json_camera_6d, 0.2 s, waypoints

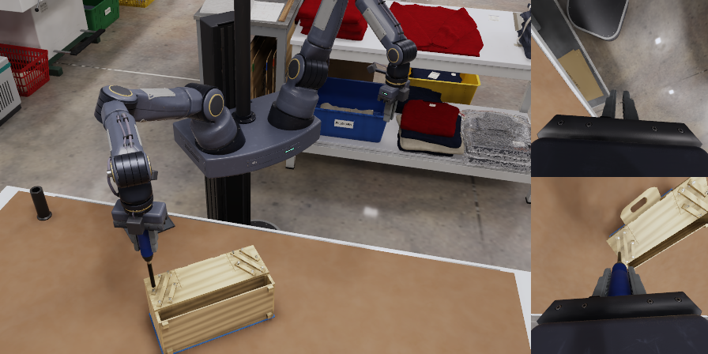R -280 160 1206, -1 79 62, 100 6 -7, 30. L 402 -197 1680, -3 79 61, 67 -44 59, 11. Base. Camera 1186, 2 -79 -62
{"right": {"position": [-0.280, 0.160, 1.206], "rotation": [0.098, -0.612, 0.785, 0.995, 0.065, -0.073], "gripper": 0.030}, "left": {"position": [0.402, -0.197, 1.680], "rotation": [-0.739, -0.431, 0.518, 0.674, -0.439, 0.595], "gripper": 0.011}, "base": [0.000, 0.000, 0.000]}

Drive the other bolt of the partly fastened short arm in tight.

{"right": {"position": [-0.287, 0.144, 1.218], "rotation": [0.098, -0.600, 0.794, 0.993, 0.010, -0.115], "gripper": 0.000}, "left": {"position": [0.401, -0.196, 1.680], "rotation": [-0.739, -0.431, 0.518, 0.674, -0.439, 0.595], "gripper": 0.011}, "base": [0.000, 0.000, 0.000]}
